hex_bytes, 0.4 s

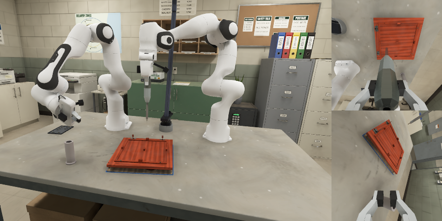R -457 318 975, 85 50 -18, 34 -77 -55, 11. L -91 113 988, -1 100 0, -4 0 -100, 34. Camera 494, 1 25 97, 100 -3 0

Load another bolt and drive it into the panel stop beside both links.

7EF4BF579A9F7652A4DC3AC665BAFD800800800FFF
